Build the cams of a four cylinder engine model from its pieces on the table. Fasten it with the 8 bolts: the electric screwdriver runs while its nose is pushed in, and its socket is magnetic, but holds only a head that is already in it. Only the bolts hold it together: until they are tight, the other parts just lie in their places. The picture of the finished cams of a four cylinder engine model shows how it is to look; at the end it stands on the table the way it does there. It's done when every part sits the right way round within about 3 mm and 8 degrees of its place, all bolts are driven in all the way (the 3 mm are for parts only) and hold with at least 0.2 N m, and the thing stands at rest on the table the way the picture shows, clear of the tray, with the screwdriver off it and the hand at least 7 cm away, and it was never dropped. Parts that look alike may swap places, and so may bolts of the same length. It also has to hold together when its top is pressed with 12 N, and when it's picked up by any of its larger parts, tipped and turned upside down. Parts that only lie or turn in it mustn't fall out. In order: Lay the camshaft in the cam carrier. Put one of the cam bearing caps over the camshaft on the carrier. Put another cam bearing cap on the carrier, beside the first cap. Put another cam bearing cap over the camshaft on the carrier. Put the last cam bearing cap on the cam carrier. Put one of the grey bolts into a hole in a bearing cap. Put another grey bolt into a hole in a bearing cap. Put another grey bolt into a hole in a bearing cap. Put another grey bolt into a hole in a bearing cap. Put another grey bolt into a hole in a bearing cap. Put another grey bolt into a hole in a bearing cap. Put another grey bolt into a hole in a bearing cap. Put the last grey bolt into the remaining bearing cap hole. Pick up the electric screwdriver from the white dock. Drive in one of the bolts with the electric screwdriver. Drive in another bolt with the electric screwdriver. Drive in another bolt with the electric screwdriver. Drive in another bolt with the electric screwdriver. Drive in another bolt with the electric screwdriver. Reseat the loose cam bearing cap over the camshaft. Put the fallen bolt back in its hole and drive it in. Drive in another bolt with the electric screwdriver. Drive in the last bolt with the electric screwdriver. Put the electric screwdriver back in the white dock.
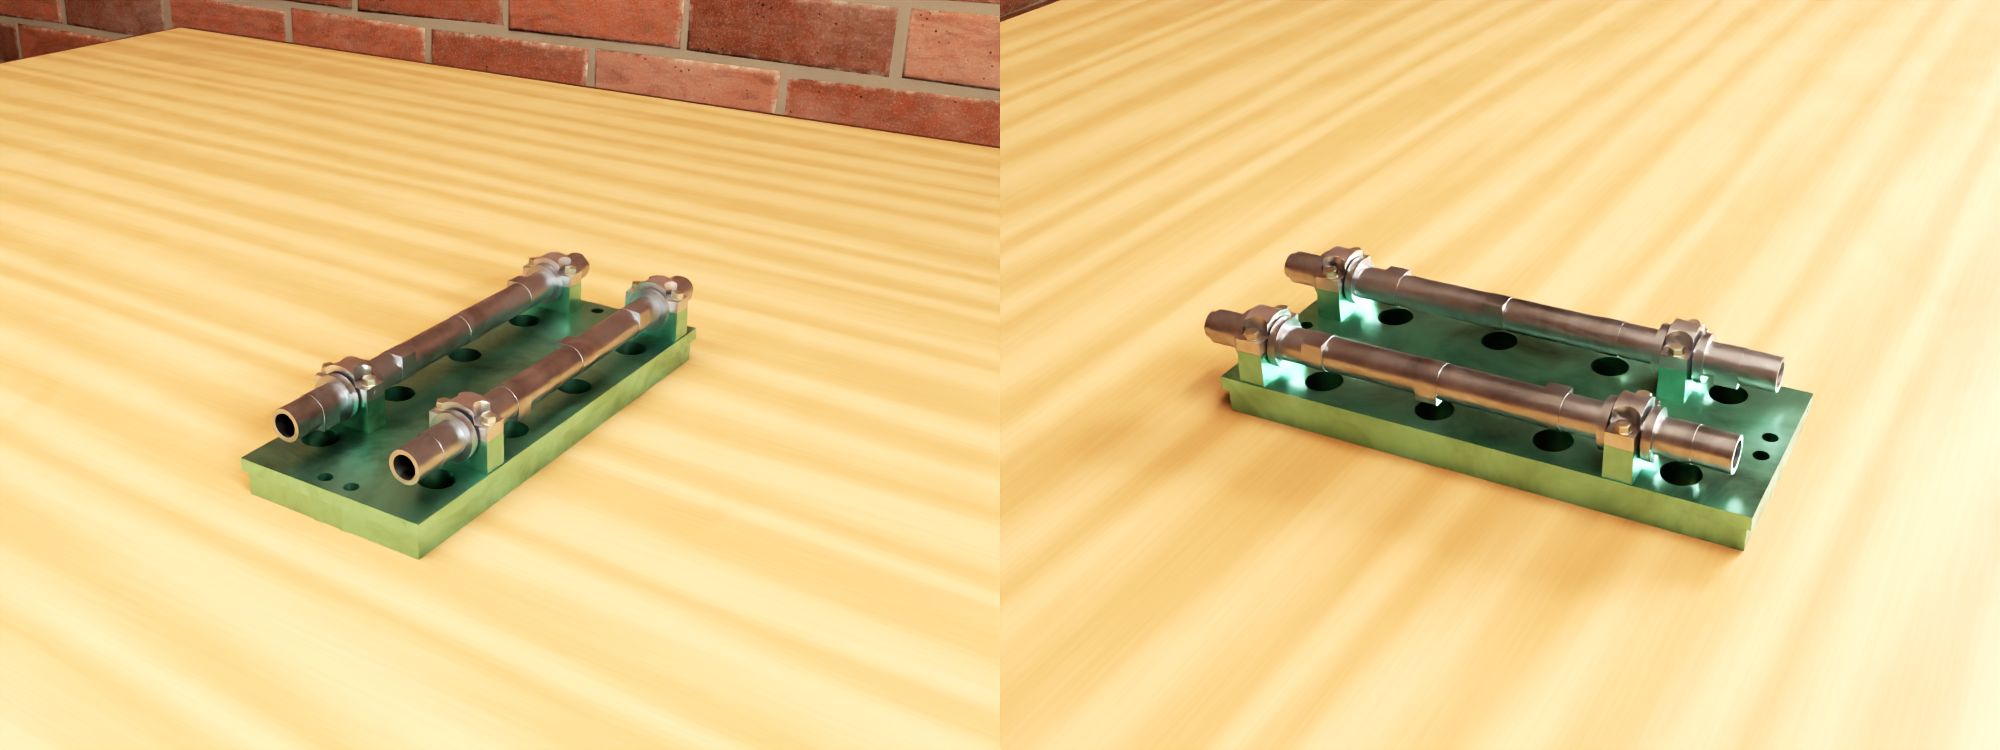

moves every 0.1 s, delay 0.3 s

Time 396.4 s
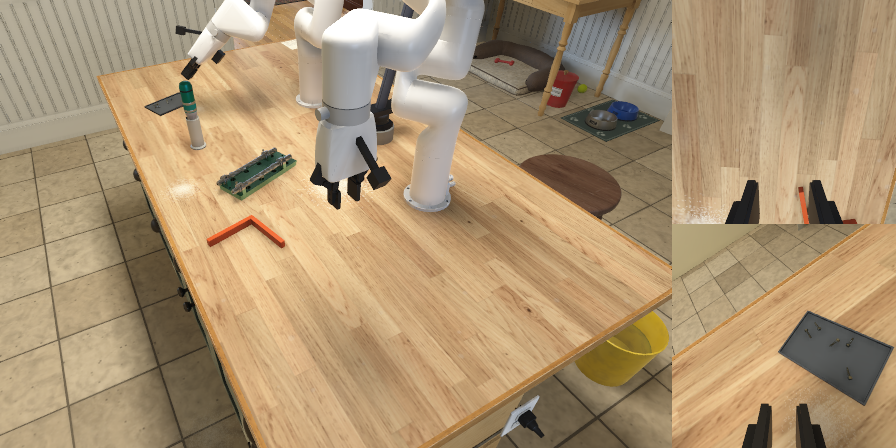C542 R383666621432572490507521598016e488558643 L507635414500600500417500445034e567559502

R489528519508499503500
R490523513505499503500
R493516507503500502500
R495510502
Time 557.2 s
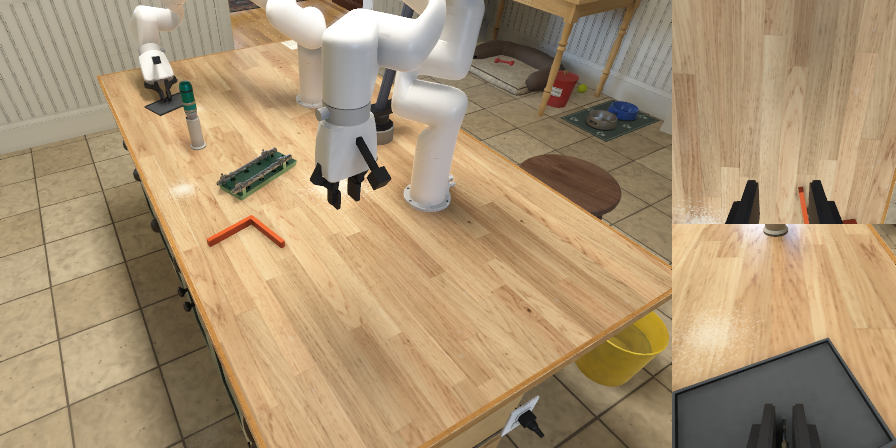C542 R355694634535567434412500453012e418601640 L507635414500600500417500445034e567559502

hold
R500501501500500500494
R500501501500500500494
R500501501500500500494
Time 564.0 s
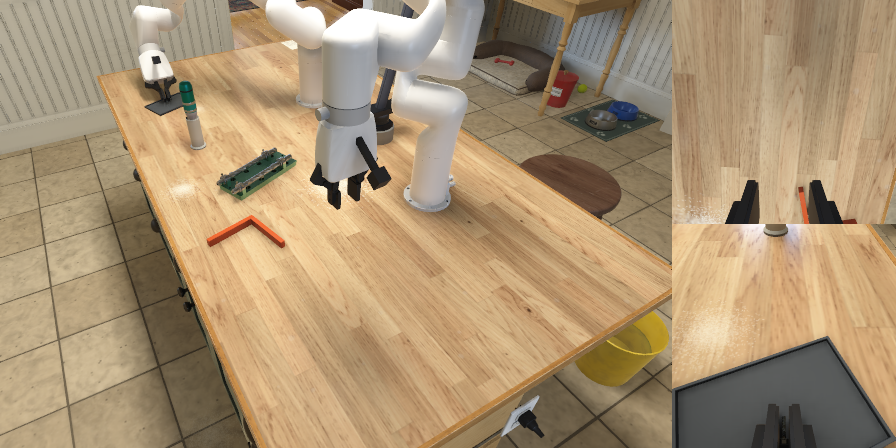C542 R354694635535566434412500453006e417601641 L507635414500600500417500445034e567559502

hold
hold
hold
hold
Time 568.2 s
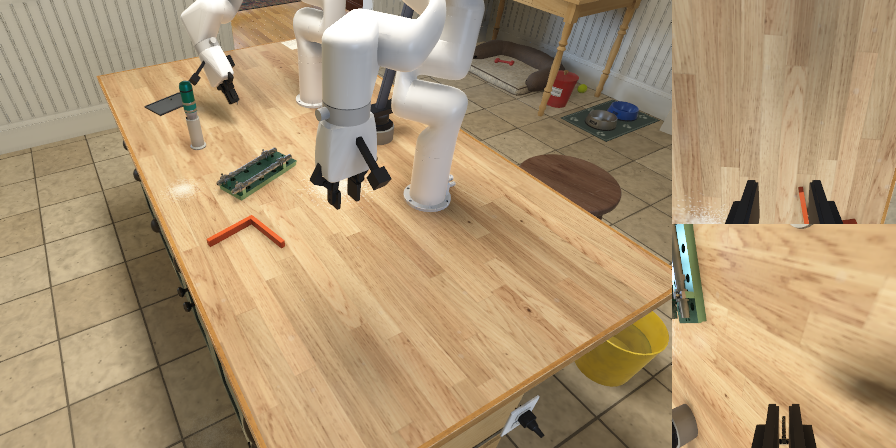C542 R423678599542579456446561557006e474559640 L507635414500600500417500445034e567559502

R518498480509514493500
R517498479509514493500e505500508
R517499477509514493500
R515499476508514494500
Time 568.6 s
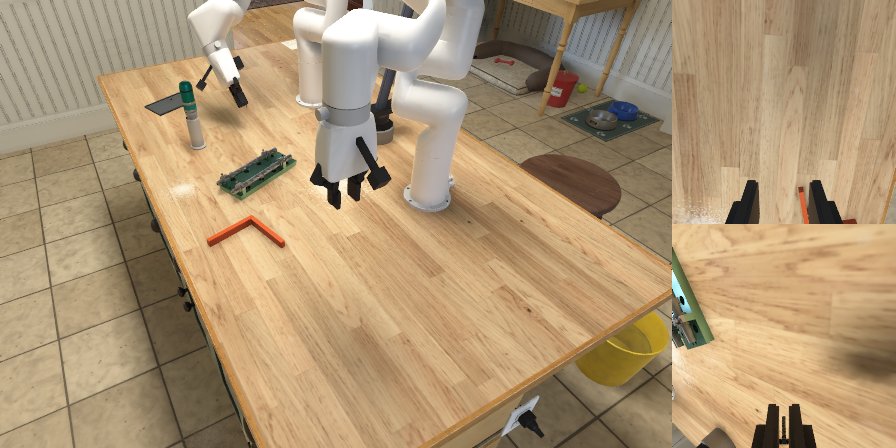C542 R430678592542581459463556574006e480559645 L507635414500600500417500445034e567559502

R517499475509514494500
R516499474509515494500
R516499473508515494500
R516500472508515493500
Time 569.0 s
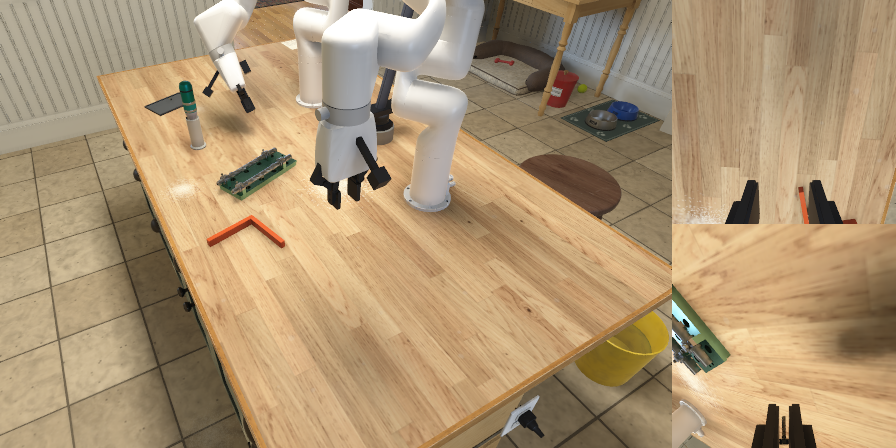C542 R438677581542582462489546588006e482559647 L507635414500600500417500445034e567559502

R515500471508515493500
R516500468508515494500
R515500467508514494500
R516500465508514493500
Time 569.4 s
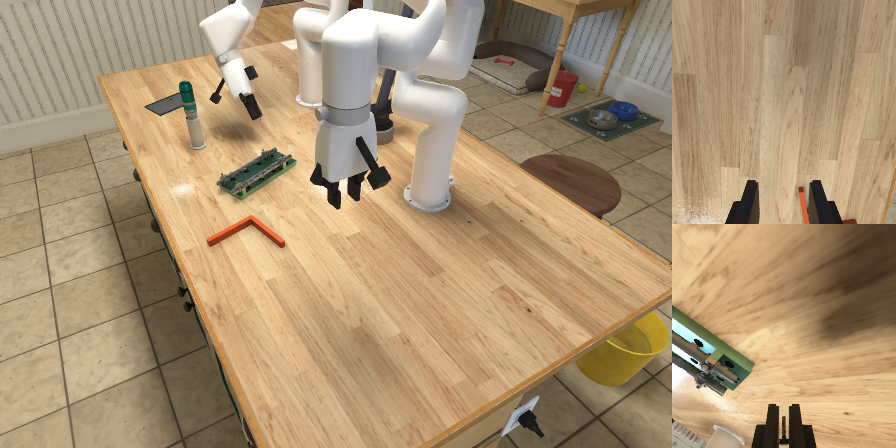C542 R445677568542583463515534593006e482558644 L507635414500600500417500445034e567559502

R516501464508515493500
R516502462508515494500
R516504463507514494500
R516506465506513495500
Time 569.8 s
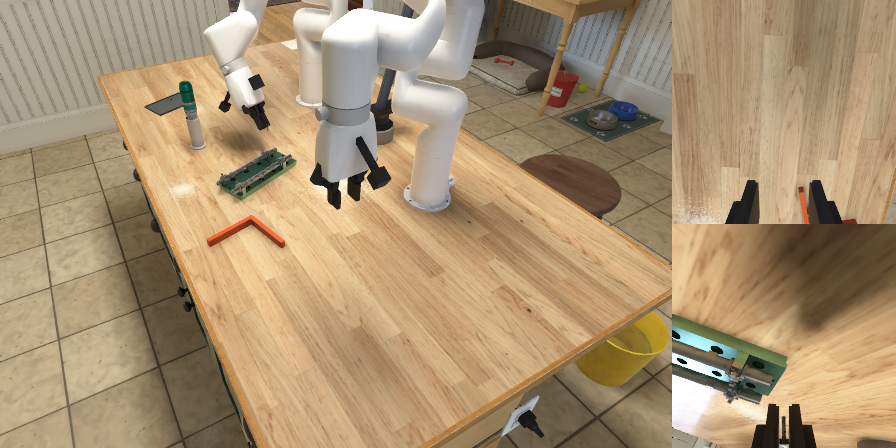C542 R452677553543583465538519591006e480558636 L507635414500600500417500445034e567559502

R513508471505511496500
R510510478504508497500
R506512485503505497500
R503510492501503499500
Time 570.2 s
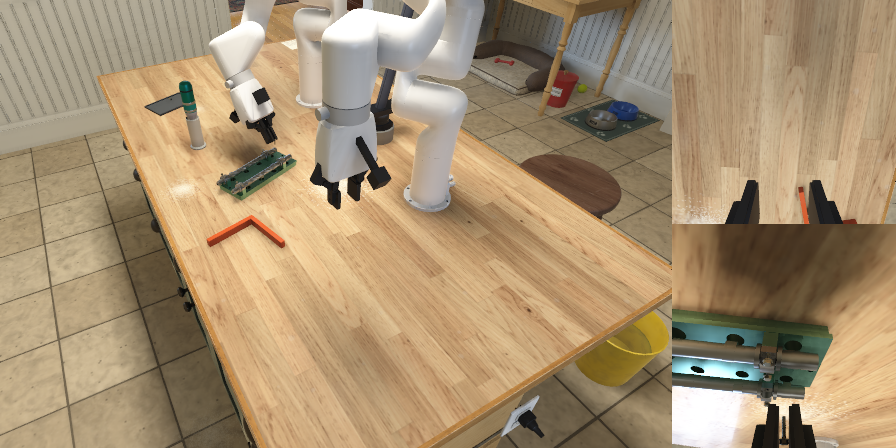C542 R459679537543583465556505582006e478560625 L507635414500600500417500445034e567559502

R500508497
R500506499
hold
hold
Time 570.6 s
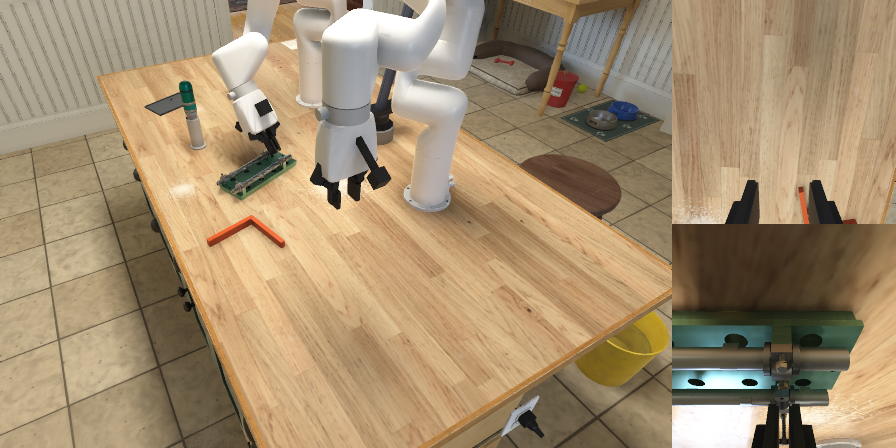C542 R461684532543583465562500578006e476562618 L507635414500600500417500445034e567559502

hold
hold
hold
hold
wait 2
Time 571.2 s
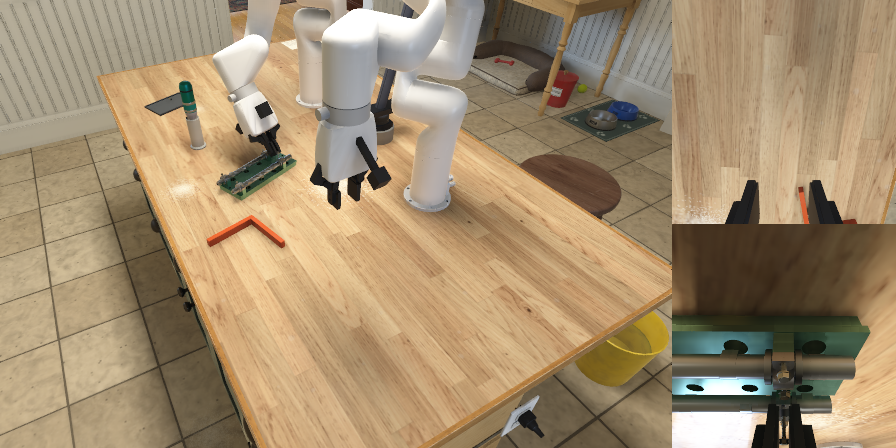C542 R461685532543583465562501578006e476562616 L507635414500600500417500445034e567559502

hold
R500500500500500499500
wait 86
R499501501
R498502501
R498504501
R499505500
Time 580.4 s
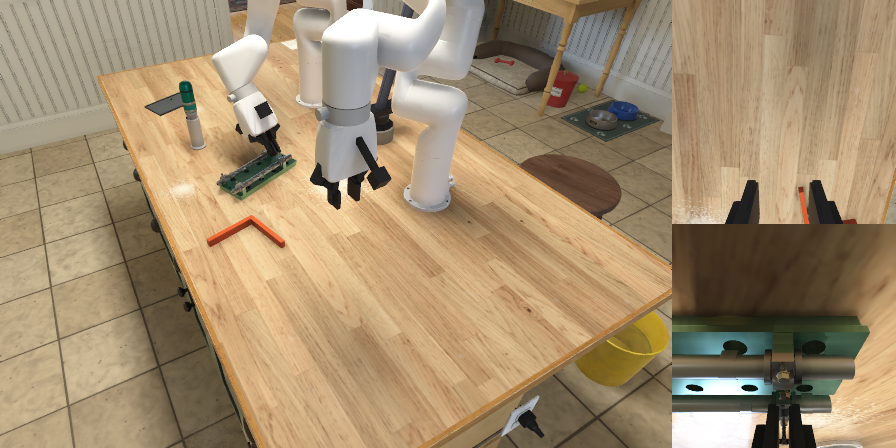C542 R461685532544583465562500578006e476563616 L507635414500600500417500445034e567559502

R500506500
R500505500
R499504500
hold
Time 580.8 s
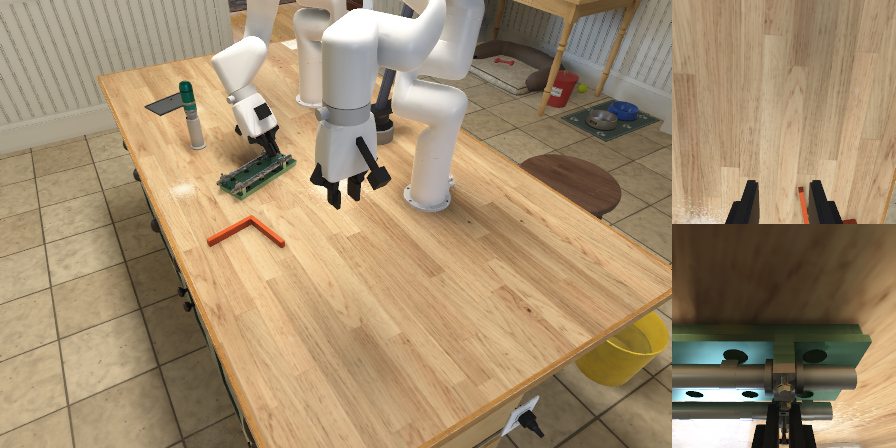C542 R460686532544583465562500578006e475563615 L507635414500600500417500445034e567559502

R500502500
R501502500
R501502500
R501502500
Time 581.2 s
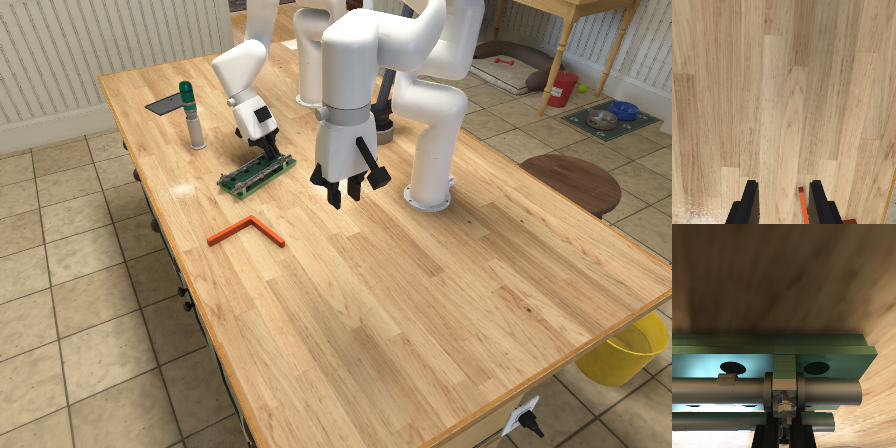C542 R460688532544583465562500578006e475564614 L507635414500600500417500445034e567559502

R500502501
hold
R500502502
hold
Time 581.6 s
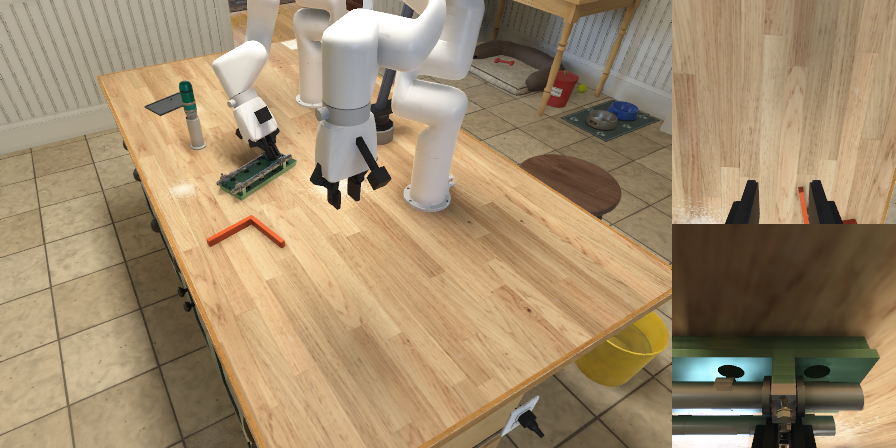C542 R460689532543583465563500578006e475564613 L507635414500600500417500445034e567559502

hold
R499503501
hold
R500502501
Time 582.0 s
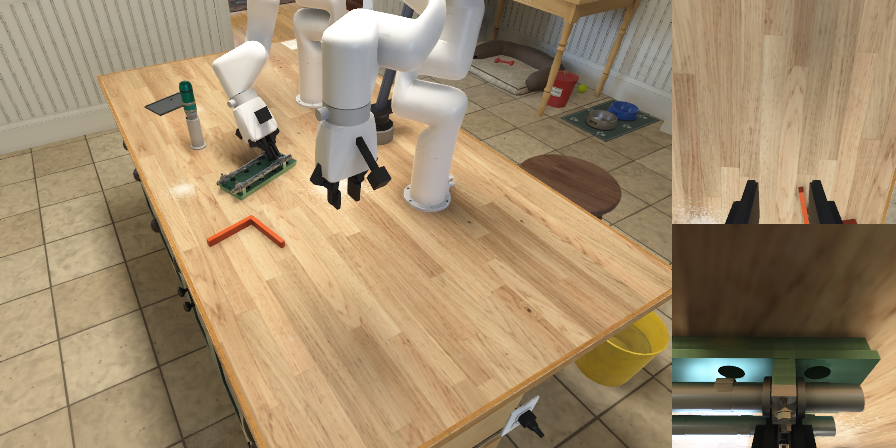C542 R460689532544583465562500578006e475564613 L507635414500600500417500445034e567559502

hold
R500503501
hold
hold
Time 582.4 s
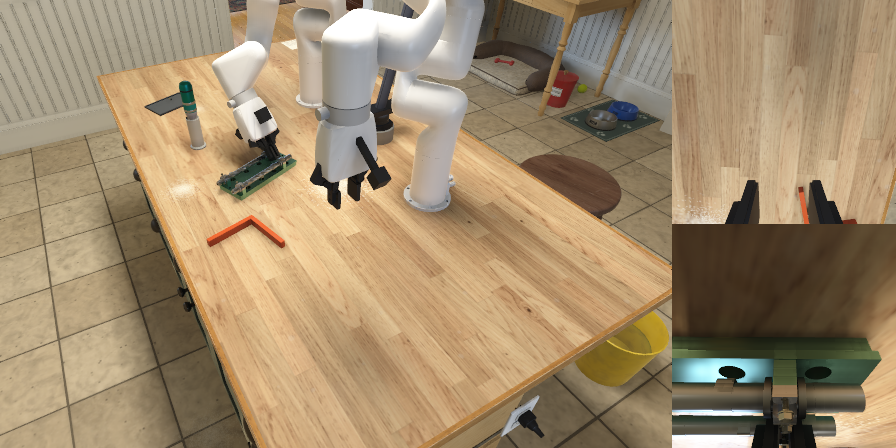C542 R460689532544583465562500578006e475564613 L507635414500600500417500445034e567559502

hold
hold
hold
hold
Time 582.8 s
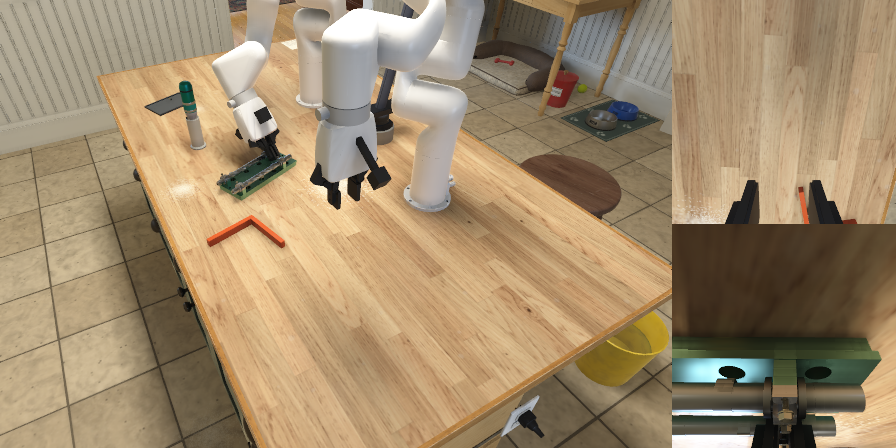C542 R460689532544583465562500578006e475564613 L507635414500600500417500445034e567559502

Re493500503
hold
hold
R500501501
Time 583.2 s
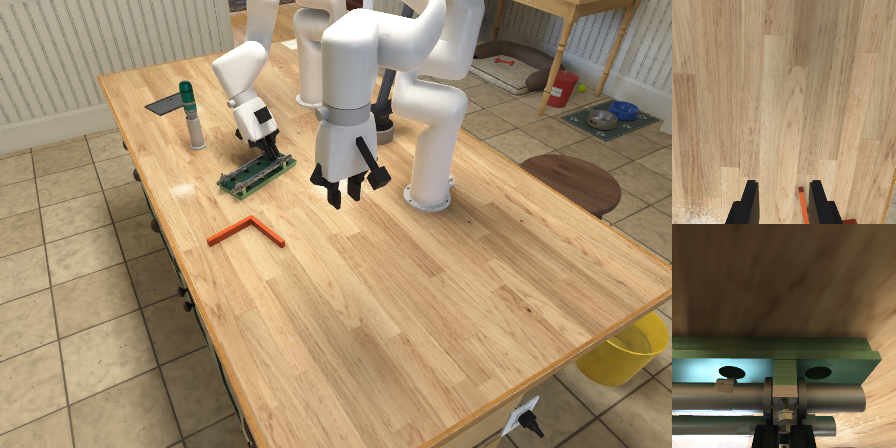C542 R460689532544583465562500578006e475564613 L507635414500600500417500445034e567559502

R500499501501500501509
hold
R500498501
hold
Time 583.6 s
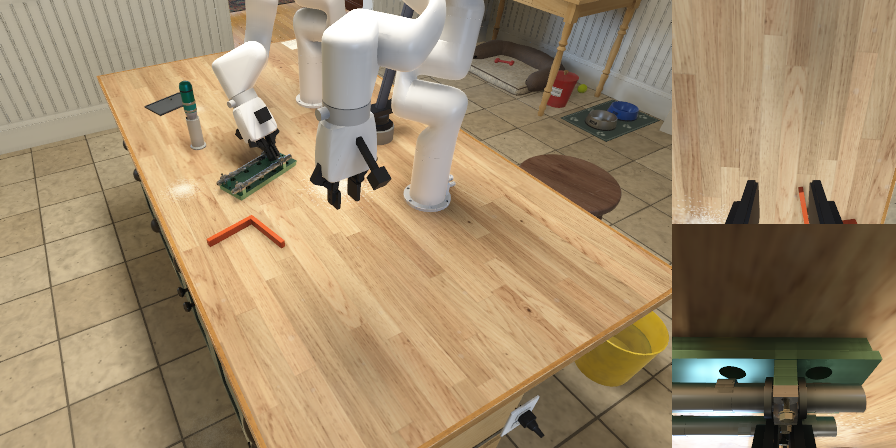C542 R460689532544583465563500578006e473564614 L507635414500600500417500445034e567559502

hold
hold
hold
hold
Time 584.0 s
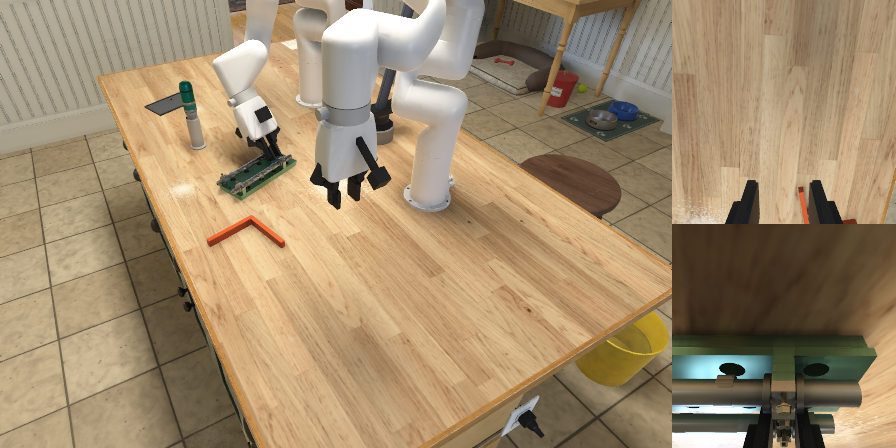C542 R460688532543583465563500578015e473563615 L507635414500600500417500445034e567559502

hold
hold
hold
hold
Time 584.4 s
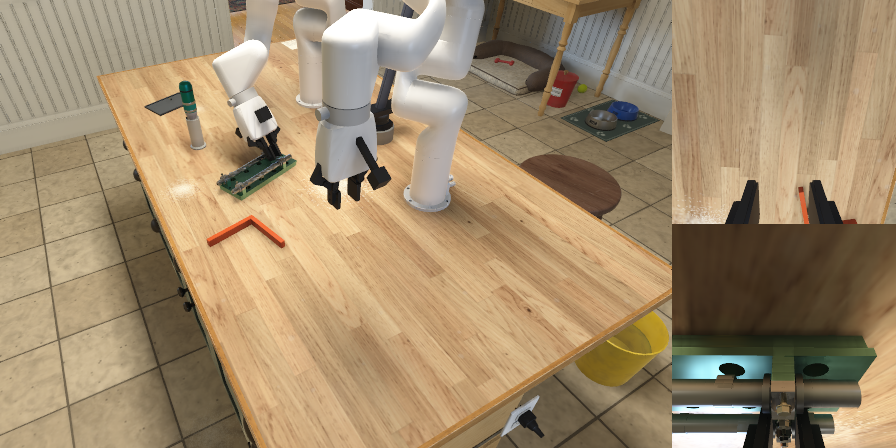C542 R460688532543583465562500578015e473563615 L507635414500600500417500445034e567559502

hold
hold
hold
hold
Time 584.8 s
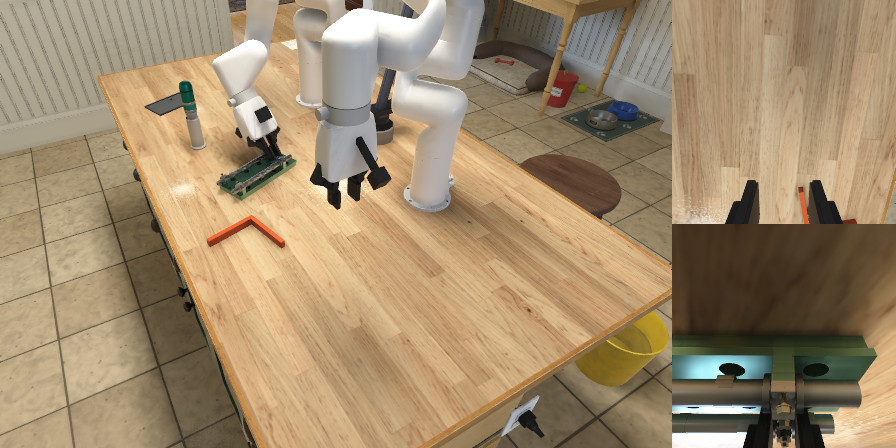C542 R460688532543583465562500578015e473563615 L507635414500600500417500445034e567559502

hold
hold
hold
hold
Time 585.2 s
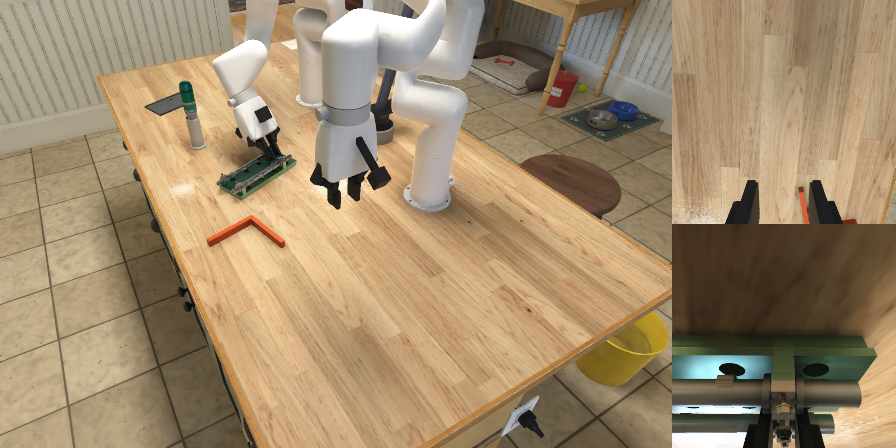C542 R460688532543583465562500578015e473563615 L507635414500600500417500445034e567559502

hold
hold
hold
hold
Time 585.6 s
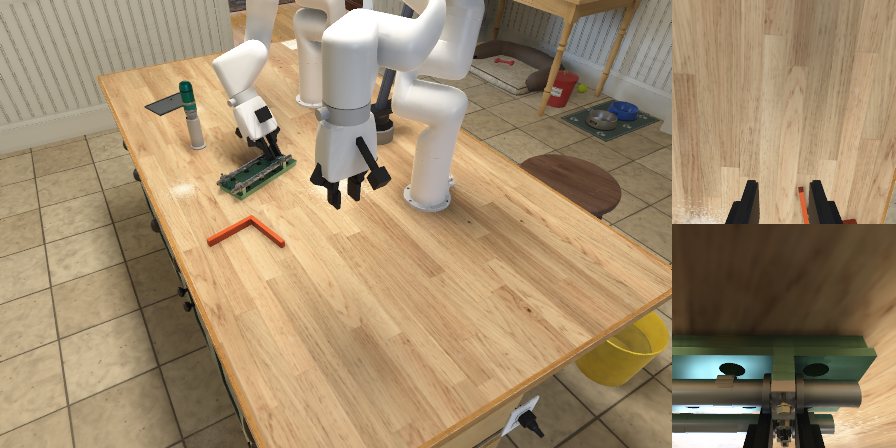C542 R460688532543583465562500578015e473563615 L507635414500600500417500445034e567559502

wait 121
R500499500
R500497500
R499493500
R498490501
R494485504500501502500
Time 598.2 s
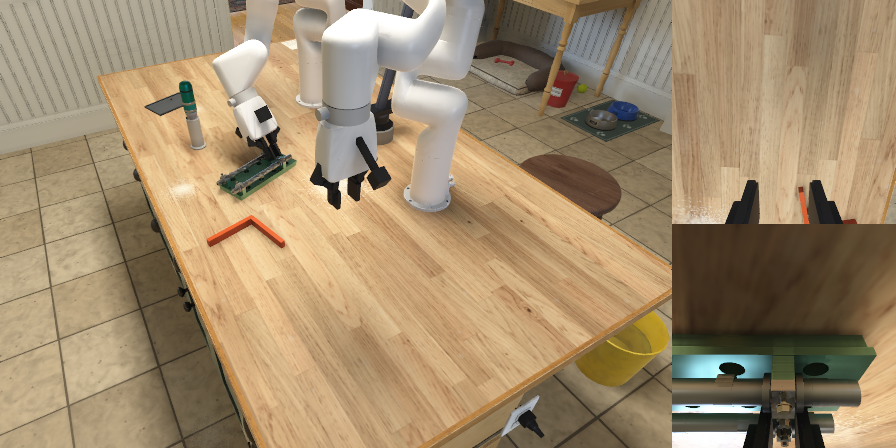C542 R460688532543583465563500578015e473563615 L507635414500600500417500445034e567559502

R490481508500502505500
R484476511499502508500
R479473516500502511500
R472472519500503513500
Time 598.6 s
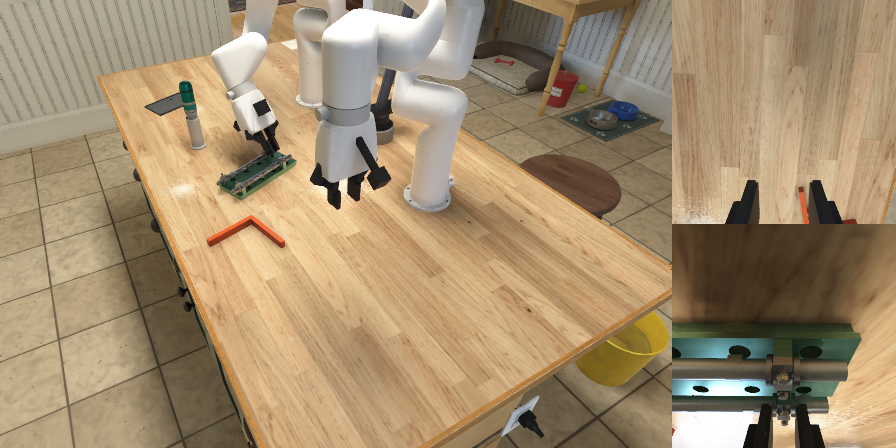C542 R458683534541584465563502577015e475562619 L507635414500600500417500445034e567559502

R469473522500503515500
R466476525501504516503
R466478525503504516500
R464480528504504517500
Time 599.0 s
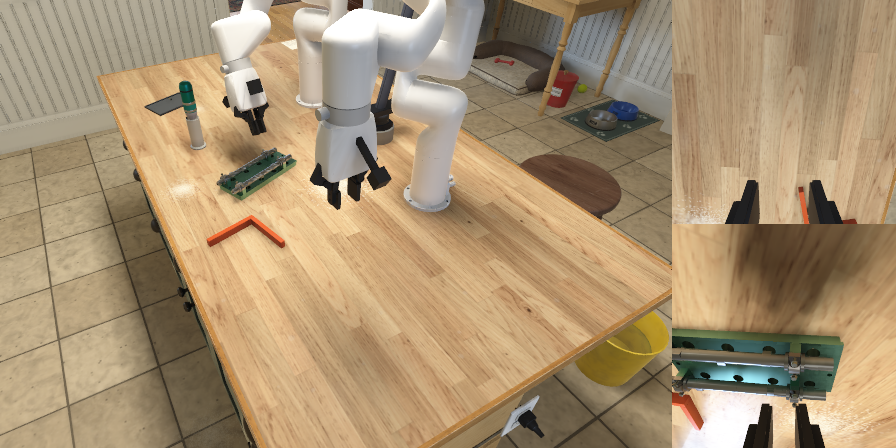C542 R448671541524590463565514575015e481559633 L507635414500600500417500445034e567559502

R465483529505503517495
R464485531507504516500
R463486532507504515500
R463489533508503514500
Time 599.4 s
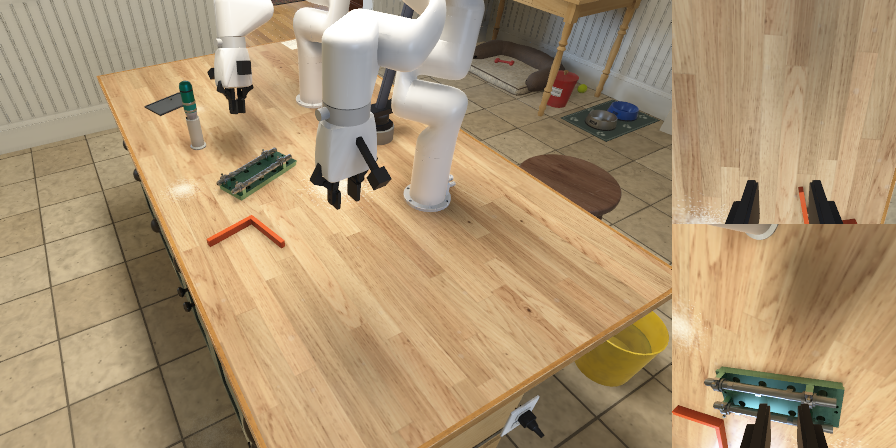C542 R433662553498594466564527572018e490559646 L507635414500600500417500445034e567559502

R462492534509503514500
R463494535510504513500
R464497536511504512500
R465498536511504511503
